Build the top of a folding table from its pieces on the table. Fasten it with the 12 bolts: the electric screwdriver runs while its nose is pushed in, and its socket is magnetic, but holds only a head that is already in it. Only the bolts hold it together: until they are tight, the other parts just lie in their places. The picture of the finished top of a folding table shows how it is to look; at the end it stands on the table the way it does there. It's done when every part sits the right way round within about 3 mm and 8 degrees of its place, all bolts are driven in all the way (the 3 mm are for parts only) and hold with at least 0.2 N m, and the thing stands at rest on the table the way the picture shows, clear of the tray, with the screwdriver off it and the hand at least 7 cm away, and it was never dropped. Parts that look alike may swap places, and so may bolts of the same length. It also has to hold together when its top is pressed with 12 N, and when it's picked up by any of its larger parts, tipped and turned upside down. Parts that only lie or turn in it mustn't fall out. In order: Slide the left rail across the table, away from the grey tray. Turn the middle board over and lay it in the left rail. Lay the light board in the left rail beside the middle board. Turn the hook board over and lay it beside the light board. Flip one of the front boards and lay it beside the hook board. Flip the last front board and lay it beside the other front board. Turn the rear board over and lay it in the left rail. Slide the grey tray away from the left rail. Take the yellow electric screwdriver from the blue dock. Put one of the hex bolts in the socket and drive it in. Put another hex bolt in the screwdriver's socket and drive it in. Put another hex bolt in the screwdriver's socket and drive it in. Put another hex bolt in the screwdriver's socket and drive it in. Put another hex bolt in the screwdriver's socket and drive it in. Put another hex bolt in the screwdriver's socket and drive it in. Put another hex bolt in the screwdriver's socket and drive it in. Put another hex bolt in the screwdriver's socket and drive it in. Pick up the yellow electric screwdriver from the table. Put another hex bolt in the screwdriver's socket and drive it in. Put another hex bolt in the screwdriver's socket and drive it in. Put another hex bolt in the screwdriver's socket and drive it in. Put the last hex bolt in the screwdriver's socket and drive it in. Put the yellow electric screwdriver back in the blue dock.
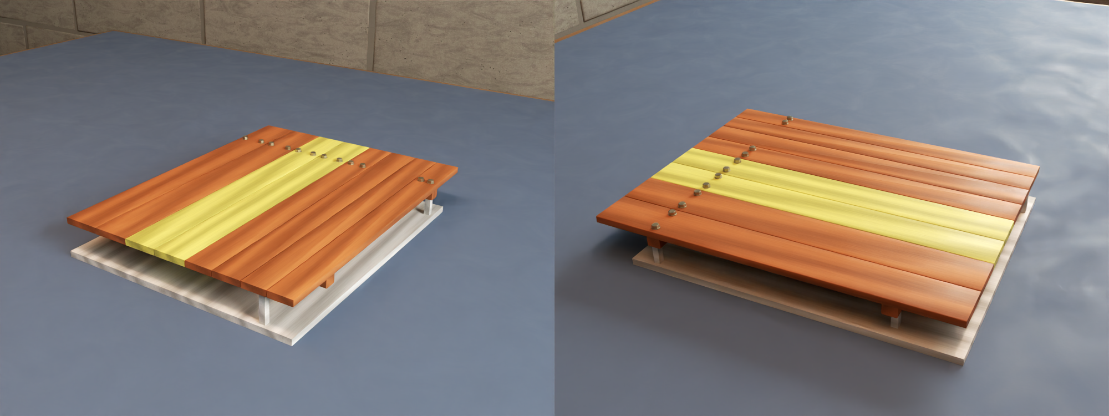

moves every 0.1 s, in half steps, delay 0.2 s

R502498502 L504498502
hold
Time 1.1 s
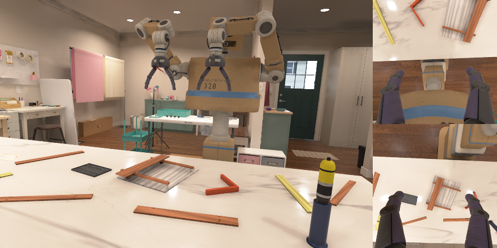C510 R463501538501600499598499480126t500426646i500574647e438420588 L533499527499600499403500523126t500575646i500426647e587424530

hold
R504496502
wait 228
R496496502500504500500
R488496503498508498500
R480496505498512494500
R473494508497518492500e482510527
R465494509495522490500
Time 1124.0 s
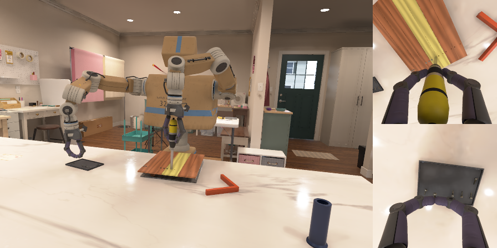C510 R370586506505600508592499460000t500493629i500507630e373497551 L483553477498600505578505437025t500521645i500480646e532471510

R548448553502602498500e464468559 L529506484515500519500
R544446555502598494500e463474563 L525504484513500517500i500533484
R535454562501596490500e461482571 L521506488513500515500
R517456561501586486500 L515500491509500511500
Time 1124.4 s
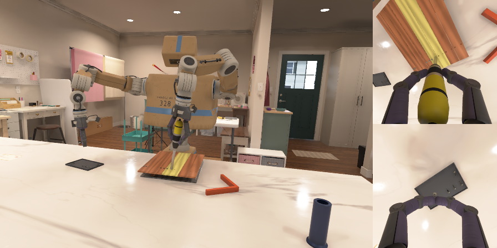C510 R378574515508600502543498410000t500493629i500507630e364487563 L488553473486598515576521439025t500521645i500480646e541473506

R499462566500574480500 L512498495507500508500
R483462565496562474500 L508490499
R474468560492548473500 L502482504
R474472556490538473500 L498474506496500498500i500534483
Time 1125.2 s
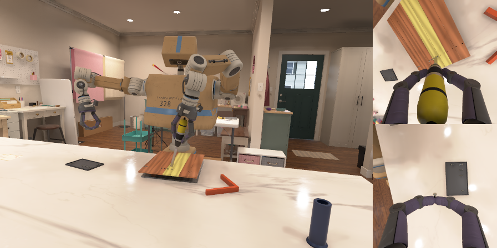C510 R378560541531593479451497413000t500493629i500507630e349495606 L490549472480596521574529440025t500521645i500480646e544473505

R513498517487506481500 L478472524485502481500
R519500511487502483500 L476472530485506483500
R526502502489500483500 L476470534487510485500
R534506495489498483500 L479468540491516489500
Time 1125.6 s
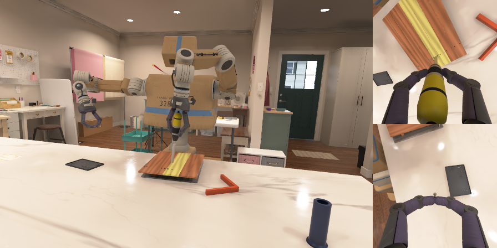C510 R378559546542585469443498418000t500493629i500507630e350503619 L486545475492599511577513437025t500521645i500480646e535467510

R541508491489496483500 L477464546493522492500
R547508486489494485500 L478462552496526498500
R549510482489494485500 L480464552500528500500
R554512478489494483500 L485468545502526500500
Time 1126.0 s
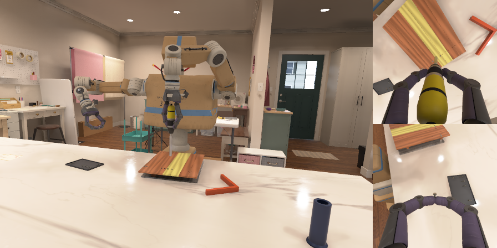C510 R384561545551577463444498417000t500493629i500506630e351506624 L481539482501600504571502430025t500521645i500480646e528461518

R558514474489492483500 L487474537502522500500
R562514471489492485500 L490480527500514500500
R566516467489494485500 L495486518500508500500
R568514467489496483500 L501492510500504502500
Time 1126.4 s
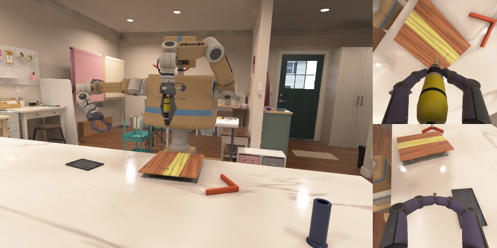C510 R397564540563566461449498414000t500493629i500506630e350506621 L475532493503600503555501416025t500521645i500480646e526456523

R568514465489496483500
R569514463489496483500e495508434
R569514463489496483500 Le492502505
R571514463489498485500e505522427
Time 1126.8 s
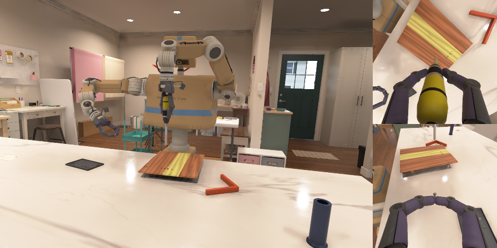C510 R409567533572557459452498412000t500493629i500506630e349504610 L474531496502600502552501414025t500521645i500480646e527455524

R573512460489498485500 L502494502500500500500
R573514462491500485500
R571512463491502485500
R572510465491504485500
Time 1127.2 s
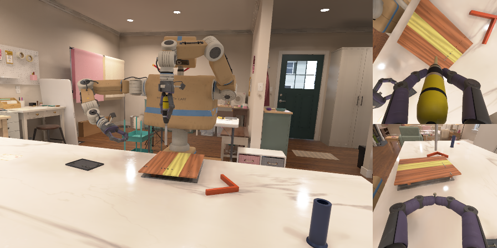C510 R424571525579545458454497411000t500493629i500506630e349508594 L474531496502600503551501414025t500521645i500480646e526455524

R569510463491504487500
R572510465491506487500t500501499
R570510465491508487500e536548443
R568508467493508486500
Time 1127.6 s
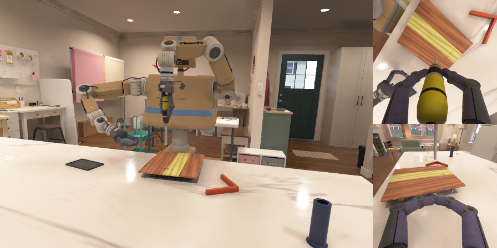C510 R439574516583533455453497412000t500493629i500506630e354516581 L474531496502600503552501414025t500521645i500480646e526455525

R562506469493510488500
R562506471493512488500 L504498504
R558504476491512491500
R556502478491514491500 Lt500478491
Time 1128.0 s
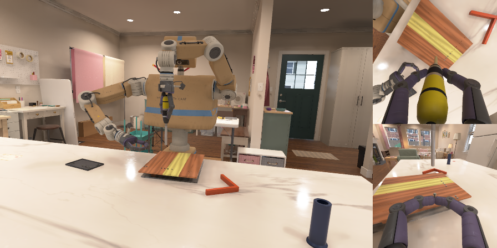C510 R455576508583521449448497414000t500493629i500506630e361526571 L474531496502600503552501414025t500521645i500480646e526455524

R551502480493516490500
R549500482493516492500e543544481
R545498487493518492500
R539498491496520494500
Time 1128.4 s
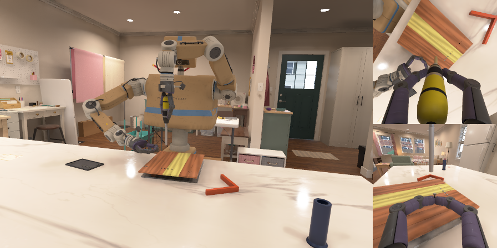C510 R466577502580512441441497420000t500493629i500506630e370537566 L474531496502600503552501414025t500521645i500480646e526455524

R534494493496520494500
R530492498496520496500
R526490500496522496500
R522490504496524498500
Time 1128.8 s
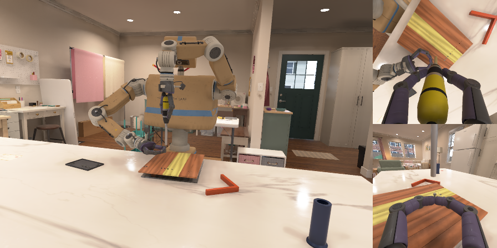C510 R475577499571506430430498428000t500493629i500506630e378546564 L474531496502600503552501414025t500521645i500480646e526455524

R517488507496524498500e541534507
R513486507498520498500
R512488503500518500500
R510490499500514500500
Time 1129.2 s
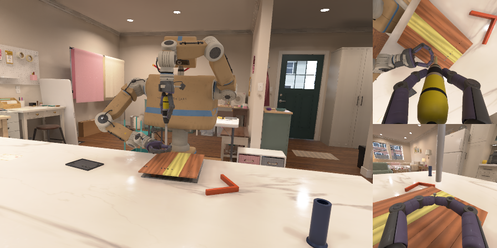C510 R479576499561504421421497439000t500493629i500506630e386554566 L474531496502600503552501414025t500521645i500480646e526455524

R510490497500508500500
R510490495500504500500
R508492493
R504494494
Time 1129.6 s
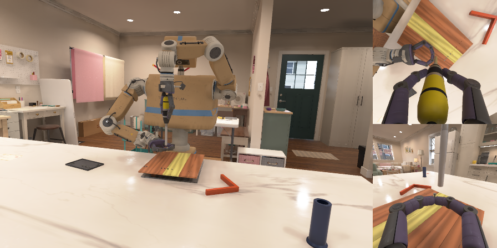C510 R480574499551503414414497448000t500493629i500506630e392558567 L474531496502600503552501414025t500521645i500480646e526455524

R504496498498500500500
hold
hold
R500496502
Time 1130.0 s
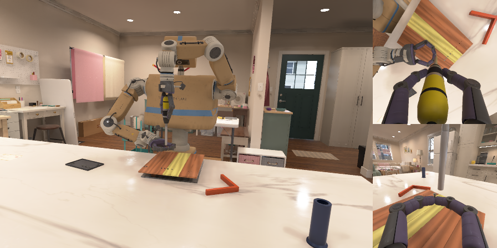C510 R481573497550503414414497450000t500493629i500506630e393558566 L474531496502600503552501414025t500521645i500480646e526455524

hold
L502496502
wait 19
Li500534482
hold
hold
hold
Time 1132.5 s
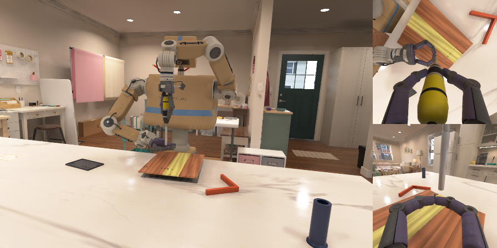C510 R481573497550502414414497450000t500493629i500506630e393558566 L474531496502600503552501414025t500521645i500480646e526455524

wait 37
R500496500
R498494500
R494492498
R492492497
R494492496
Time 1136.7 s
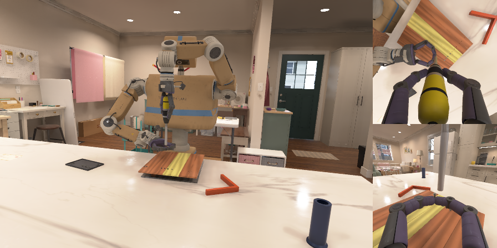C510 R481572497550502414414497450000t500493629i500506630e393558566 L474531496502600503552501414025t500521645i500480646e526455524

R496494498
R498494500
hold
hold
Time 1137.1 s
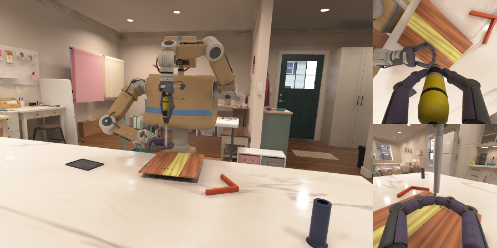C510 R479571496550503414414497450000t500493629i500506630e391556566 L474531496502600503552501414025t500521645i500480646e526455524

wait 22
L504500504
hold
hold
L502496502500496500500
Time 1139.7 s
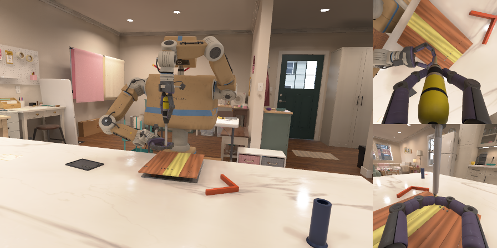C510 R479571496550502414414497450000t500493629i500506630e391556566 L474531496502600503552501414025t500521645i500480646e526455524

L502496502500488500500
L502498504500486500500
L502498504500486500500
L502496504500488500500
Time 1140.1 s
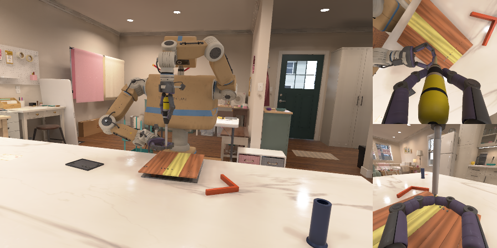C510 R479571496550502414414497450000t500493629i500506630e391556566 L475531496502600503554501416025t500521645i500480646e526456524

L502496502500488500500
L502496502500490500500
L502496502500490500500
L504498504500492500500
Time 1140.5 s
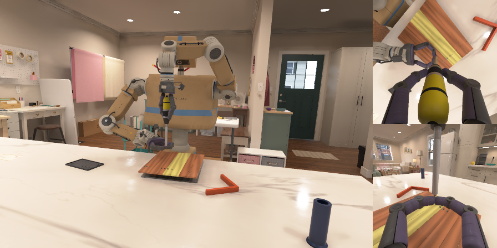C510 R479571496550502414414497450000t500493629i500506630e391556566 L475531495502600503563501422025t500521645i500480646e526456523

L504498504500492500500
L502496502500492500500
L502496502500494502500
R500496502 L502496502500494500500
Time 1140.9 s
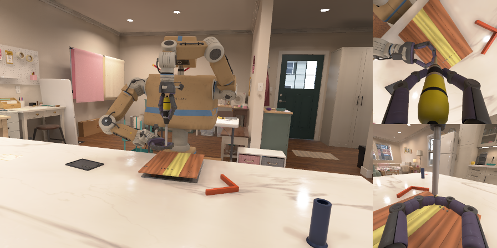C510 R479571496550502414414497450000t500493629i500506630e391556566 L475532495502600503568501426025t500521645i500480646e527457523

L502496502500492500500
L502498504498494500500
L502498504498494500500
L504496504500494500500
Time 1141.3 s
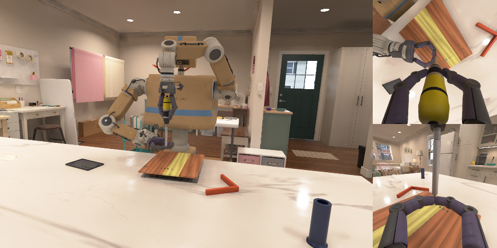C510 R479571496550502414414497450000t500493629i500506630e391556566 L475531495502600504571501430025t500521645i500480646e526457523

L502496502500492500500
L502498502500492500500
L502498502500492500500
L502496502500492500500
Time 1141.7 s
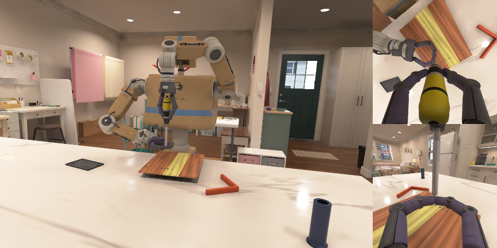C510 R479571496550502414414497450000t500493629i500506630e391556566 L475532495502600503575501434025t500521645i500480646e527457522

L502496504500492500500
L502496504500492502500
L504496502500490502500
L504496502500488500500
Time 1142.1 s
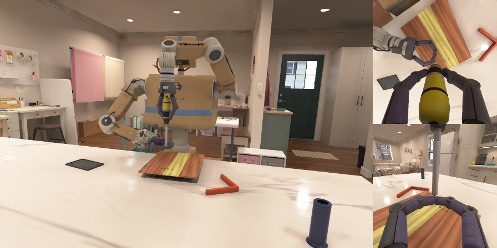C510 R479571496550502414414497450000t500493629i500506630e391556566 L475532495502600503579501438025t500521645i500480646e527457522

L502498504500486500500
L500498504500484500500
L502496502500480500500
hold
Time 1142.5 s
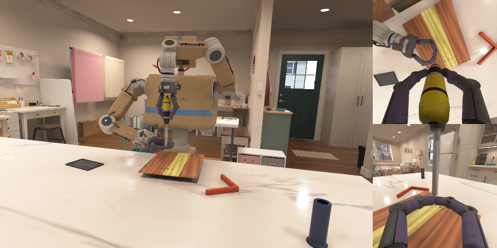C510 R479571496550502414414497450000t500493629i500506630e391556566 L475532494501600504584501445025t500521645i500480646e527458521

L502496502500498500500
L502498504500504500500
hold
Li500534483
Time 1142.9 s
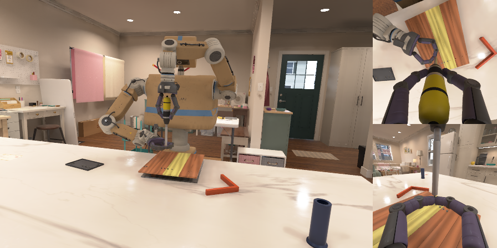C510 R479571496550502414414497450000t500493629i500506630e391556566 L475532494501600504588501453025t500522645i500480646e527458521

hold
Le491528483
L502496502
hold
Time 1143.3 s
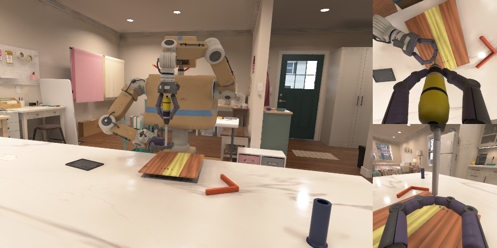C510 R479571496550502414414497450000t500492629i500506630e391556566 L475532494501600503587501451025t500522645i500480646e527458521

hold
hold
hold
hold
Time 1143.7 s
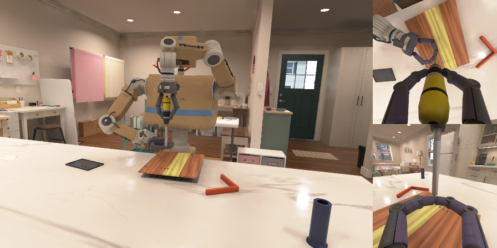C510 R479571496550502414414497450000t500492629i500506630e391556566 L475532494501600504587501451025t500521645i500480646e526462519

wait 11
L504494504
Le500492506
L502492502
R502498502
hold
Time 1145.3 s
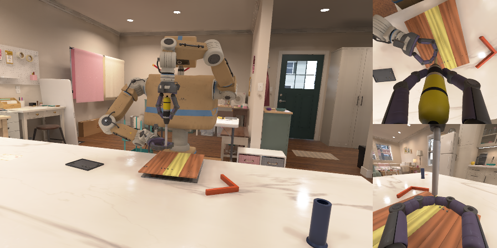C510 R479571496550502414414497450000t500492629i500506630e391556566 L475531494501600504587501451025t500522645i500480646e527461519

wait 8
Ri500498499
Rt500501500i500499500
Rt500498500i500502500
Rt500495500i500504500
R502498502t500491500i500509500
Rt500493500
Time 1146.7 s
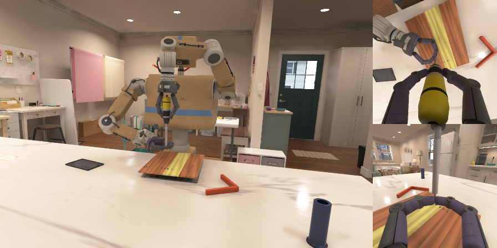C510 R479571496550503414414497450000t500492629i500506630e391556566 L475531494501600504587501451025t500521645i500480646e526460520

Ri500506501
Rt500499501
hold
hold
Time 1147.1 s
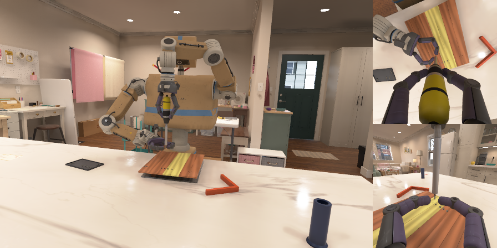C510 R479571496550502414414497450014t500484629i500514630e391556566 L475531494501600504587501451025t500522645i500480646e526460520

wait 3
R500498502
R498500506
R493504515
R490506523
R488508527
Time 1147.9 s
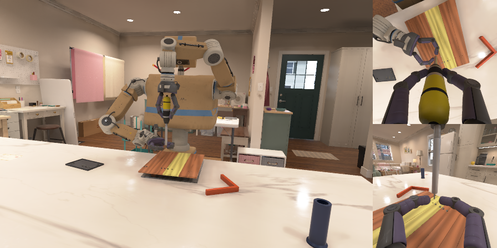C510 R479571496550502414414497450015t500484630i500515631e390556566 L475531494501600504587501451025t500522645i500480646e526460520

R490506523
hold
hold
R502498502
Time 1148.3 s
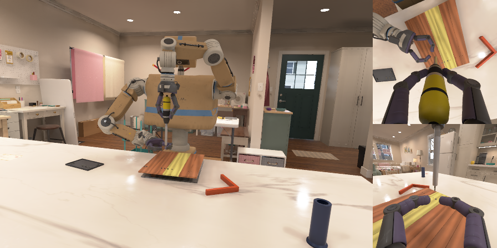C510 R476573501550503414414497449015t500484630i500515631e388557570 L475531494501600504587501451025t500522645i500480646e526460520

hold
hold
hold
hold
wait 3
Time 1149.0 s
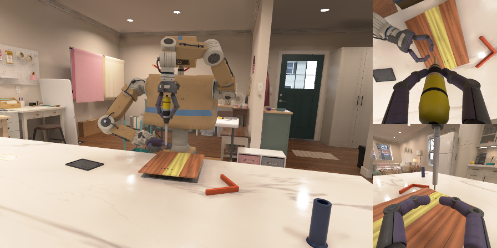C510 R476573501550502414414497450015t500484630i500515631e388558570 L475531494501600504587501451025t500522645i500480646e526460520

hold
hold
hold
hold
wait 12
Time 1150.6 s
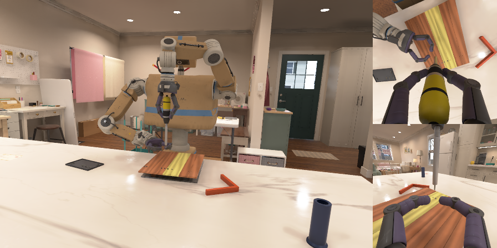C510 R476573501550502414414497450015t500484630i500515631e388558570 L475531494501600504587501451025t500522645i500480646e526460520

hold
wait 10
R498498502498498504500t500502499i500499499 L504498500
R492498501493496513500t500504498i500496498 L508502495500502500500e504498500
R482500501484492527500t500504498i500495498e471472486 L513510485500504500500
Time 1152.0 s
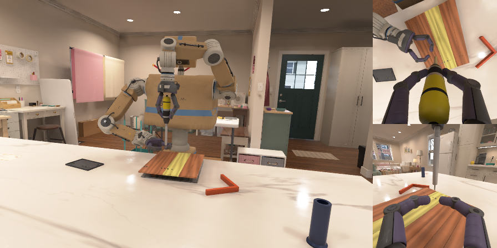C510 R476573501551503414414497449015t500484630i500515631e388558570 L475531494501600504587501451025t500522645i500480646e526460520

R472500502473486544500 L518516475500508500500e510502495
R462500501464480559500t500502500i500497499 L525522464500510500500
R454500501457474571500i500498499 L531524456498512500500
R448502504452470578500t500502500i500498500 L531528454498514502500
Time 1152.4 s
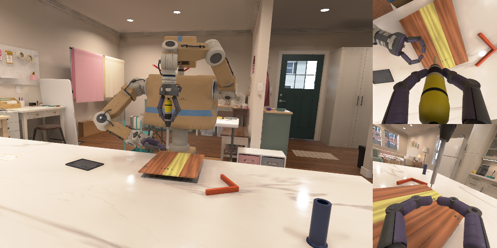C510 R471574501556503417422469446007t500488628i500511629e382552568 L477534490501600504585501448025t500521645i500480646e527460519

R446502504448470578500i500498500e443418492 L529526458500514502500
R448500504448468576500t500502500i500498500 L523520464500510500500
R448500502448468576500t500499501i500502502e455430509 L518514473498508500500
R446500502446466576500 L513510483498506500500
